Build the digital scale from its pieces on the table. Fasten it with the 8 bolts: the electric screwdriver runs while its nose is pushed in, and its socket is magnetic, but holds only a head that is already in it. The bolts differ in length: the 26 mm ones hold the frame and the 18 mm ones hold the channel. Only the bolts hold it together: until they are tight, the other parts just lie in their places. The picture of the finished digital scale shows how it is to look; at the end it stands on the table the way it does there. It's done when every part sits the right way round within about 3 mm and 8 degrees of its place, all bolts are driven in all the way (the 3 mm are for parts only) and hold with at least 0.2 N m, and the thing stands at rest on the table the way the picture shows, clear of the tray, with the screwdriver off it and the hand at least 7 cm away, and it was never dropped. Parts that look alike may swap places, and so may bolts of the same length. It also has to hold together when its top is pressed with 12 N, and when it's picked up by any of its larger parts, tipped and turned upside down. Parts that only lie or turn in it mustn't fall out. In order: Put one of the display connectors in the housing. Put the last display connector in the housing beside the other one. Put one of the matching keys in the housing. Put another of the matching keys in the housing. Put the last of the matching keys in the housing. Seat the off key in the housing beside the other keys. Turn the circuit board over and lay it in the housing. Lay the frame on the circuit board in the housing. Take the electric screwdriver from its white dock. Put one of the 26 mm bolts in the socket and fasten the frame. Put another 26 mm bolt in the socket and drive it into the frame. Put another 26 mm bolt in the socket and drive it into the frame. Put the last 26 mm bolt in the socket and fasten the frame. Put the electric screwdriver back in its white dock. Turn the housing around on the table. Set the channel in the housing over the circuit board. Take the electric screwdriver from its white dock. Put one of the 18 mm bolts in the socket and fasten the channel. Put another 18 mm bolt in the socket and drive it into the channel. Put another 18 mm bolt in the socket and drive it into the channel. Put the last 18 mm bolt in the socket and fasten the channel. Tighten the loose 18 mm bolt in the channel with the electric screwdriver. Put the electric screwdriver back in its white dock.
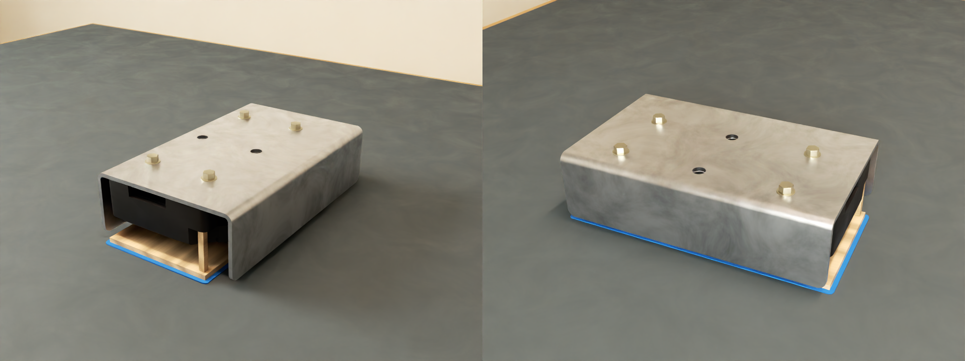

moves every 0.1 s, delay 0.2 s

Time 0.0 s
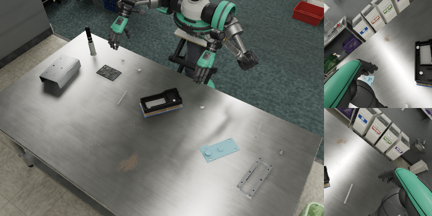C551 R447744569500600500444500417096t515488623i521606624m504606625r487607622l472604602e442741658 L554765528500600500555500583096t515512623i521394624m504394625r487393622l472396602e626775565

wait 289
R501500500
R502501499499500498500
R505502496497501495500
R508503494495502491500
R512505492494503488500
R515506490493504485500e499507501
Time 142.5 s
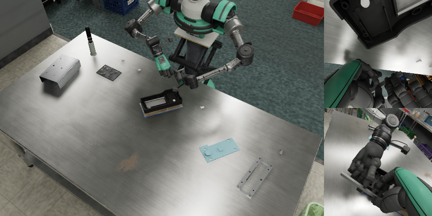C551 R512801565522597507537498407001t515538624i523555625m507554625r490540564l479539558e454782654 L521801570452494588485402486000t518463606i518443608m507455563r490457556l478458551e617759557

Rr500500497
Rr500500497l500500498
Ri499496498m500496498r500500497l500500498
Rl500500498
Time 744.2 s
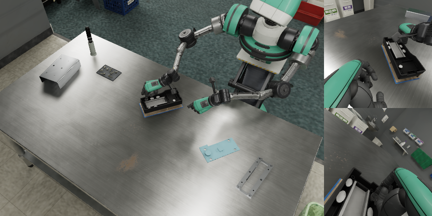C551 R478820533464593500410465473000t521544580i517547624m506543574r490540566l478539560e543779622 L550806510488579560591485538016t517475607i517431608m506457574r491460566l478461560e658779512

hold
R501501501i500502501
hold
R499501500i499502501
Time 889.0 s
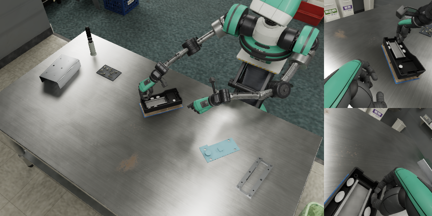C551 R478820533500600500405500468002t515535624i516560625m506544569r490541562l478540555e548786611 L549806510488579560591485538016t517475607i517431608m506457574r491460566l478461560e658779512

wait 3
Ri500498500
hold
hold
Rt500501499i501497499
Rt500501500
Rt500501500
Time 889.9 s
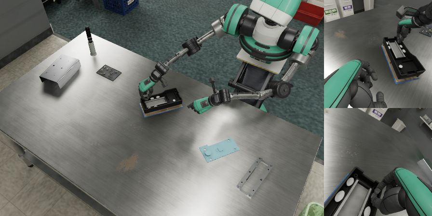C551 R478819533500600500405500468000t515537623i516558625m506544569r490541562l478540555e548786611 L550806510488579560591485538016t517475607i517431608m506457574r491460566l478461560e658779512

Ri500498500
R500500500
hold
Rt500501500
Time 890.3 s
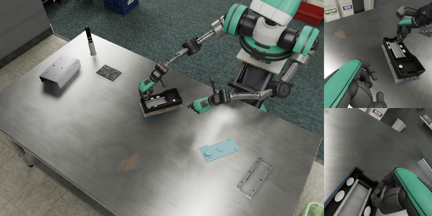C551 R478820533500600500405500468000t516538624i516557625m506544569r490541562l478540555e548786611 L550806510488579560591485538016t517475607i517431608m506457574r491460566l478461560e658779512

hold
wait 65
R500499500t500498500i500501500m500500501r500500501l501499501
Rt500493500i499506500m500500502r500500502l500500502
Rt500490501i499509501m500500502r500499503l500500502
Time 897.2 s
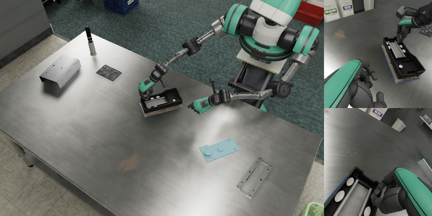C551 R478820533500600500405500468000t515538624i516556625m506544570r490541562l479540556e548786611 L550806510488579560591485538016t517475607i517431608m506457574r491460566l478461560e658779512

Ri499508501m500500502r500499503l500500502
Ri499505500m500500502
R500499500499500501500m500500502l500500501
R501500501498500504500m500500502l500500501
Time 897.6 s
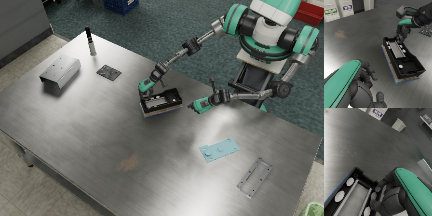C551 R478819533500600500405500468011t515528625i515565626m506544572r490540566l479540558e548786611 L550806510488579560591485538016t517475607i517431608m506457574r491460566l478461560e658779512

R502502501498500506500l500499501
R502501500498500504500
R501500500
hold
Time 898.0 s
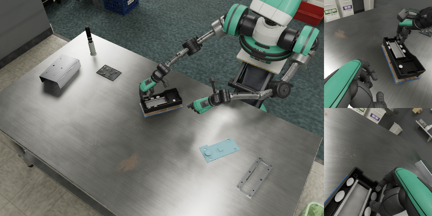C551 R478820533494600497406493468012t515528625i515566625m506544574r490540566l478539559e549788614 L550806510488579560591485538016t517475607i517431608m506457574r491460566l478461560e658779512

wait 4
R500501500
R500502500
R501502500
R501502500
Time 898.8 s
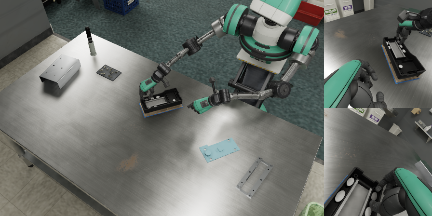C551 R478820533494600497406493468012t515528625i515566625m506544574r490540566l478539559e549788614 L550806510488579560591485538016t517475607i517431608m506457574r491460566l478461560e658779512

R501502500
R500503501
R500499500t499498500
hold
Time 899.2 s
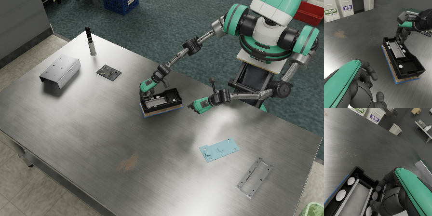C551 R478821533494600497406493468011t516529624i515566625m506544574r490540566l478539559e549789615 L550806510488579560591485538016t517475607i517431608m506457574r491460566l478461560e658779512

hold
hold
hold
Rt500499500
